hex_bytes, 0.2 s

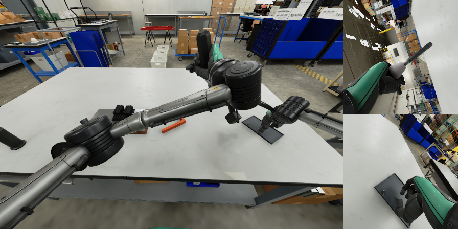R 416 417 345, 2 100 1, 69 -2 73, 5, tips 17 32 106, 18 62 108, 7 44 74, -10 40 66, -22 39 59. L 63 152 381, -67 29 68, -66 18 -73, 0, tips 15 -62 116, 21 -47 118, 3 -29 113, -9 -36 73, -23 -36 70. Base. Head 2 29. Camera 433, 0 69 73, 100 1 0

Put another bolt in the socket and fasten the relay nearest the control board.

807804806815813620F28800800800800800800800800800800800800800800800800800800800800800FE7800800800800800800800800800800800800800800800800800800800800
